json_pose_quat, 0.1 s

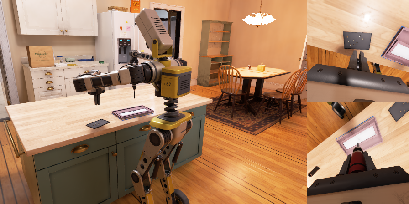R 426 -153 283, 0 0 -100, 51 86 0, 35. L 472 177 160, 1 0 -100, -11 -99 0, 8. Base. Camera -730 1027 620, 60 -74 -30, -77 -63 2
{"right": {"position": [0.426, -0.153, 0.283], "rotation": [0.002, -0.264, -0.965, 0.002], "gripper": 0.035}, "left": {"position": [0.472, 0.177, 0.160], "rotation": [0.000, -0.999, 0.054, -0.003], "gripper": 0.008}, "base": [0.000, 0.000, 0.000]}

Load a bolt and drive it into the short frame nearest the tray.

{"right": {"position": [0.427, -0.150, 0.286], "rotation": [0.002, -0.260, -0.966, -0.001], "gripper": 0.000}, "left": {"position": [0.472, 0.177, 0.162], "gripper": 0.009}}
